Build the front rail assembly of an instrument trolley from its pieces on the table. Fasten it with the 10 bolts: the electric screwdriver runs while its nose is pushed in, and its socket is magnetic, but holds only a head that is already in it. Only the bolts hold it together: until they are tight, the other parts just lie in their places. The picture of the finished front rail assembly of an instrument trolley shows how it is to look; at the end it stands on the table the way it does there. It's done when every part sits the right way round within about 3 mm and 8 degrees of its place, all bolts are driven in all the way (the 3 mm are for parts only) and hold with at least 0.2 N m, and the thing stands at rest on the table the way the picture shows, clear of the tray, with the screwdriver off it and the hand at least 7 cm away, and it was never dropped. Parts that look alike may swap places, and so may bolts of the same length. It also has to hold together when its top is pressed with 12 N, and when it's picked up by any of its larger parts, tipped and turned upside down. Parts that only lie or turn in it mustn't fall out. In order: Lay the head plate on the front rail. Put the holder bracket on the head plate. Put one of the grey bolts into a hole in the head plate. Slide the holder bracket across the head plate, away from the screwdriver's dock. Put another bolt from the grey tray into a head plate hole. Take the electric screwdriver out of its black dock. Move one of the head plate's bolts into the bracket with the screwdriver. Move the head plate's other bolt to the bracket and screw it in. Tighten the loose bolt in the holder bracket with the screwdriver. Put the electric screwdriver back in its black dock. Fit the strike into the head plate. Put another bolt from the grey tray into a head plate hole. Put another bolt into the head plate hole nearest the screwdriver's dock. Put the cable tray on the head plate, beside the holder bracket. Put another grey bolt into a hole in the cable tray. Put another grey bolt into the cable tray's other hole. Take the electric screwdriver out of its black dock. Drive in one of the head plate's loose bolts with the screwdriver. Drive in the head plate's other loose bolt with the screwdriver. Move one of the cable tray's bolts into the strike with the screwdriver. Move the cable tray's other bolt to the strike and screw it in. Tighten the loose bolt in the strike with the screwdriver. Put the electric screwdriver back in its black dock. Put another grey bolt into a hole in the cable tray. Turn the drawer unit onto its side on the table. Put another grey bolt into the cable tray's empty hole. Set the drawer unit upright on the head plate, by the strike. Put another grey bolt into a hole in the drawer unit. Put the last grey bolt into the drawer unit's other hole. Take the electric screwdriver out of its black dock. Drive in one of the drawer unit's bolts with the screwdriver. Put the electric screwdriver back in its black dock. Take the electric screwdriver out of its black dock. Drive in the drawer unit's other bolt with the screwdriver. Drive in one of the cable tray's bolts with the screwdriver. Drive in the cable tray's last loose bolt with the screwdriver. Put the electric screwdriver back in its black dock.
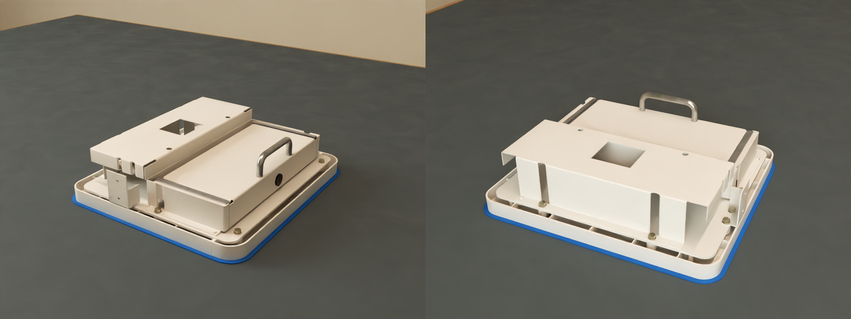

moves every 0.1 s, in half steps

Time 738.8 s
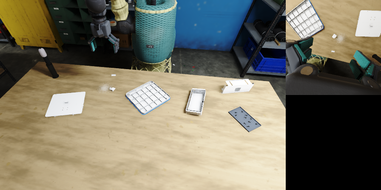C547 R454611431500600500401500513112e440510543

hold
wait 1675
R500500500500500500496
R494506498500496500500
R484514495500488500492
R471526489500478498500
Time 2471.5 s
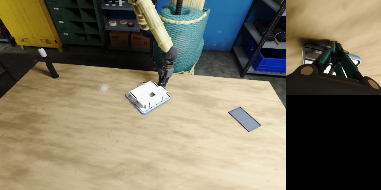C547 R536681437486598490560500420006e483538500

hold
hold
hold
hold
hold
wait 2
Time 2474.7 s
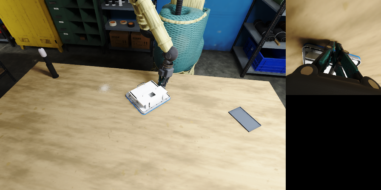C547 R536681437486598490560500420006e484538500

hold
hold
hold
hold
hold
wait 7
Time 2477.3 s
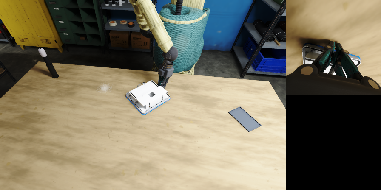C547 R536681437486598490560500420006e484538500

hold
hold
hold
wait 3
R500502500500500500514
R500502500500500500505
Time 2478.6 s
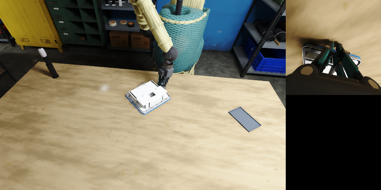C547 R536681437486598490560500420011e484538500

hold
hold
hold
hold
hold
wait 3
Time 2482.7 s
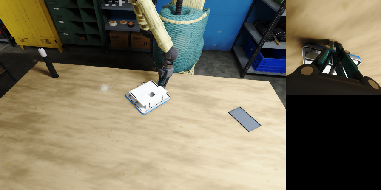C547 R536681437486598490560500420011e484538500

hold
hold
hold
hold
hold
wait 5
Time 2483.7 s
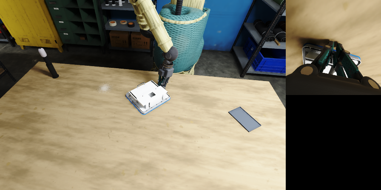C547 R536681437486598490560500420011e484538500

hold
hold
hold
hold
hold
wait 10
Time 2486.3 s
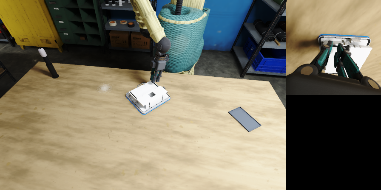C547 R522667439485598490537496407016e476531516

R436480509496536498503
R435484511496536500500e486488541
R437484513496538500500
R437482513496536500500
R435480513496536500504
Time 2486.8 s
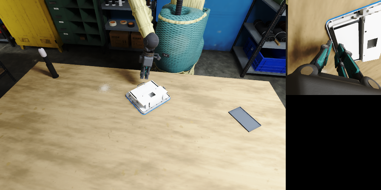C547 R505662442484598491503491400019e472528528

R435480511496536500500
R437482511496536500500
R436482509496536500500
R436482507496538498504
R436480507496538498500
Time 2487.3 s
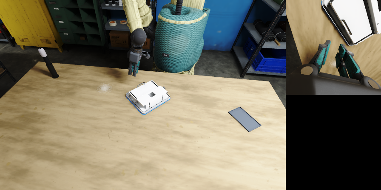C547 R487657444483598493468488406028e470526538

R434480507496536500500e491496526
R434482507496536500500
R434484507498536498504
R438484509498536498500
R438482509496536498500
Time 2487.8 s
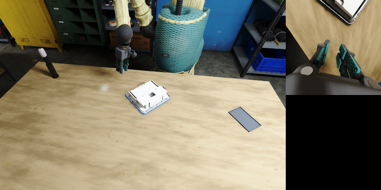C547 R469653446484599496438486423032e467525545

R437482511496536500500
R439482511496536498504
R442480509496536498500
R442480509496536498500
R442480507496536498500
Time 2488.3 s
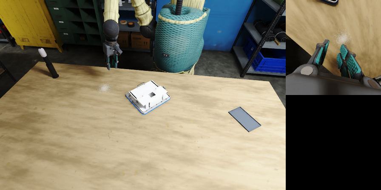C547 R452647449485599497415486449036e466524551

R440480507496536498504e495502514
R440484509496536498500
R439484511494536498500
R439482511494536500500
R439482511496536500504
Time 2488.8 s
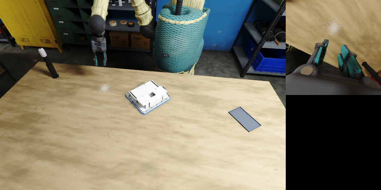C547 R435642451487599497403487482040e465524554

R437482511496536498500
R435482511494536498500
R437482513496536500500
R439482511496536500504e498500498
R442482507496536500500
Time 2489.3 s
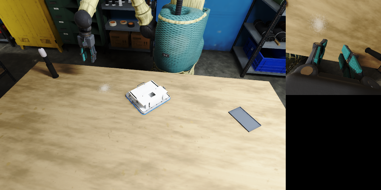C547 R418638454488599497402489516048e465524555

R440482509496536500500
R435480511496536500500
R435482511496536500504
R435484513496536500500
R437486513498536500500
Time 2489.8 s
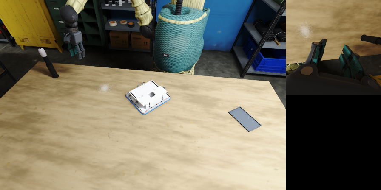C547 R400633457489599497413491549052e464525552

R437482513498536500500e491508486
R437482511498536500504
R437484511498536498500
R440484509498536498500
R439482511498536498500
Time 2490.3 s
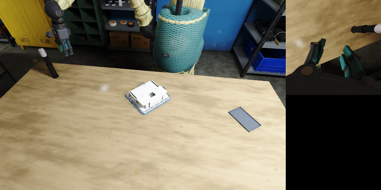C547 R382628460490599499435494576056e461528547

R437482513498536498500
R435480513500536498500
R437480511500536498500
R437480511498536498500
R437482513498536498500
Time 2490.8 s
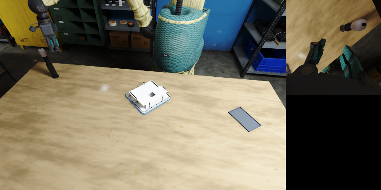C547 R365623463493600501465497593056e456532541

R437482513500536496500
R435482511500536496500e463528478
R436480507498536496500
R436482509496536496500
R440488509498534496500
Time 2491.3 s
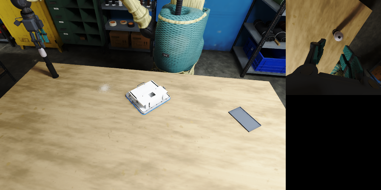C547 R347618466498600501498499600056e446540534

R449498510498530496500
R470514509498518498500
R490522504
R500512500
hold
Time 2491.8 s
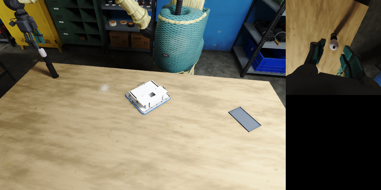C547 R339621468500600500513500599056e440544532

hold
hold
hold
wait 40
R502506500500502500500
R502518500
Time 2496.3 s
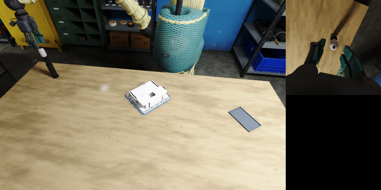C547 R339621468500600500513500599056e441544532

R500530500500500498500
R500538502
R500542502
R500540502
R500536500
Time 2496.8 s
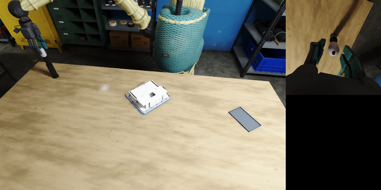C547 R339631468501600500513500599056e438546531

R502536500
R502530500
R504522500
R502512498
hold
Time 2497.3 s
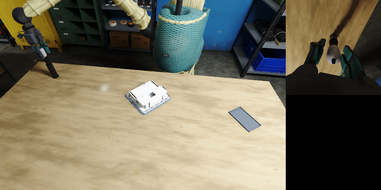C547 R339639468501600500513500599056e437548530

hold
R502498500502500500460
R502498500502500500460
R502500500500500500460
R500500500500500500464
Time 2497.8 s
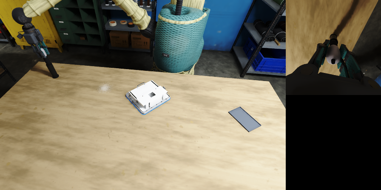C547 R340639468501600501513499599033e438548530

hold
R502500500
hold
hold
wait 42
R500496500
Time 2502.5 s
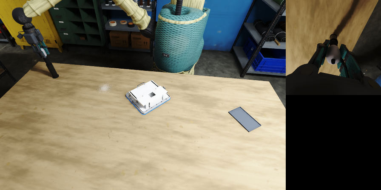C547 R340639468501600501513499599033e438548530

R500484500
R500464500
R500434498
R500414498
R500408498
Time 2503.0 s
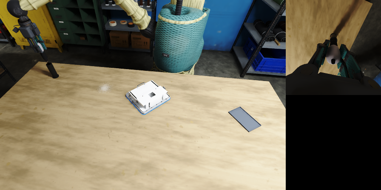C547 R339627468501600501513499599033e439546530

R502408500
R504410500
R506418498496502500500
R512442491488510495500
R517468483478518493500e498488534
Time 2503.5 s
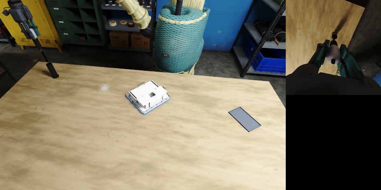C547 R340606467503600497516503599033e442543533

R519484477474522493500
R523488475472524493500
R525488473470524495500
R527490475470524495500
R527488475470522495500
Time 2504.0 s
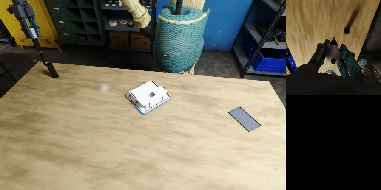C547 R346603460505595471538525589033e444538544

R529488473470522497500
R529488471470522499500
R531486469468522499500
R533488470468522499500
R534490468470524501500
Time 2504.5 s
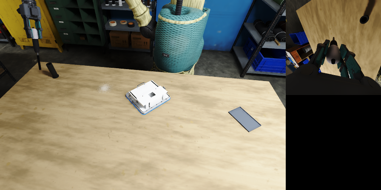C547 R354601452498583445555547569033e450532557

R538490464470524503500
R542490460470522503500
R548490458472524499500
R552488456472524497500
R562486453474524493500
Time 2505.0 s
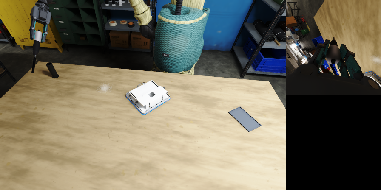C547 R365598441483566427568562540033e457527566

R568488451477524485500e536482500
R564490451481520477500
R560494451483516473500e523490481
R552496460487514469500
R550496466490512467500
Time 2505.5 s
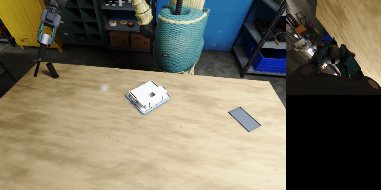C547 R381597429482557420585549516033e465523562

R547494470490510465500
R543494476490508465500
R541496480492506464500
R541498480494506464500
R543498480494504464500
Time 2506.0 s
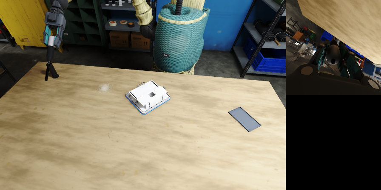C547 R393596422495556417598519506033e467523558

R543498482494504464500
R539500484496504464500
R539502484496502464500
R539504482496500464500
R539504486498500464500
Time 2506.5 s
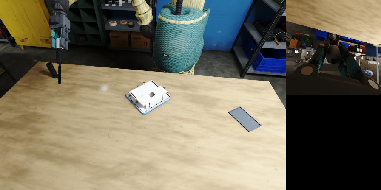C547 R404597417511552415599484504033e465524556

R541502486500500462500
R545502486502498462500
R547504486502494464500
R547506488504492464500
R551508490506490464500
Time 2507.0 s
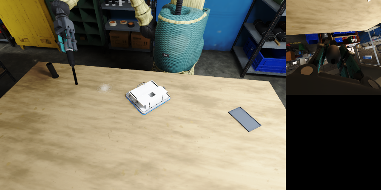C547 R416598414531547417587451505033e462526553

R556510493508488466500
R560512493511484471500
R562512493513480473500
R564514493515474479500
R564518495515470487500
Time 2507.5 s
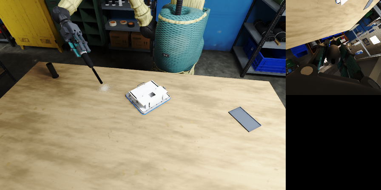C547 R433602412556545430570429511033e459528546

R562520495516468495500
R562518497516468501500
R562514497514468509500
R558514499511468515500
R552514502511468519500
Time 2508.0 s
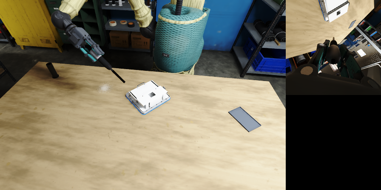C547 R449607411571555457568429521033e464530533

R546516504511470521500
R542516504509472522500
R542516502509474524500
R542514502507476526500
R540514502507476528500
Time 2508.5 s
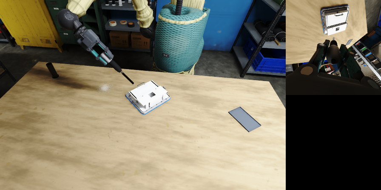C547 R460611412565574480575443533033e477528524

R536516504507478528500
R536516504507480530500
R534516504505480530500
R536512502504482532500
R534510502502484532500
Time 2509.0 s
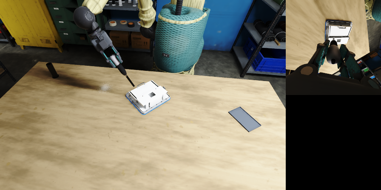C547 R470616413543590495581464546033e497525518

R534510504502484532500
R532508505502484534500
R530512503502486534500e576496500
R530520501502486534500e554496507
R526528503503488530500e536496508
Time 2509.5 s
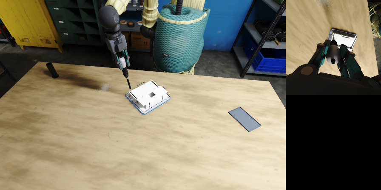C547 R478621414512599501581490558033e518524517

R518528503501492518500e506496508
R508524502500496508500e480498507
R500514502
hold
hold
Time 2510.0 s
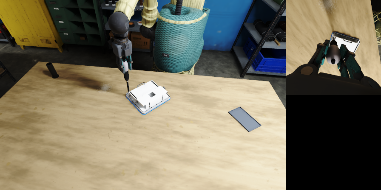C547 R480626414503600502579497561033e517523518

hold
hold
hold
hold
hold
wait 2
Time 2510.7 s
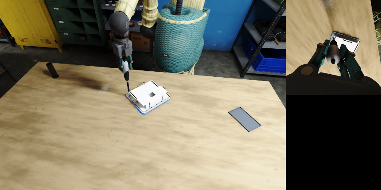C547 R480626414503600502579497561033e517523518

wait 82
R500500500
R500508498e488500497
R500518494e476502495
R500524492e464504492
R500526490
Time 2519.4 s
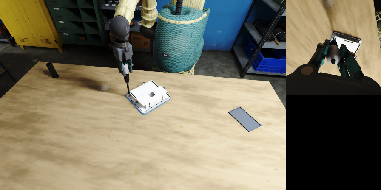C547 R480631413503600502580497561033e513524517

R500522494
R504518498e492504494
R504510500
R502506500
R502502500
